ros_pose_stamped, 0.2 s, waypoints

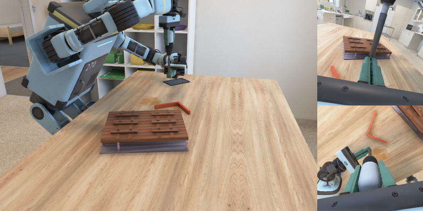R 493 32 1077, 0 0 -100, -34 -94 0, 36. L 494 41 908, -9 -99 -8, -100 9 0, 2. Base. Camera 779 -1251 1286, -24 89 -38, 97 25 -1
right_pose: {position: {x: 0.4932, y: 0.0321, z: 1.0766}, orientation: {x: 0.985, y: -0.173, z: -0.001, w: 0.002}}
right_gripper: {position: 0.0361}
left_pose: {position: {x: 0.4937, y: 0.0412, z: 0.9085}, orientation: {x: 0.497, y: -0.540, z: 0.457, w: 0.502}}
left_gripper: {position: 0.0025}
base: {forward: 0.0000, left: 0.0000, turn_left: 0.000}

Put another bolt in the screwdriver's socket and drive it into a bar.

right_pose: {position: {x: 0.4934, y: 0.0324, z: 1.0676}, orientation: {x: 0.984, y: -0.178, z: -0.001, w: 0.001}}
right_gripper: {position: 0.0006}
left_pose: {position: {x: 0.4935, y: 0.0411, z: 0.9090}, orientation: {x: 0.496, y: -0.540, z: 0.458, w: 0.502}}
left_gripper: {position: 0.0053}
base: {forward: -0.0004, left: -0.0011, turn_left: 0.000}
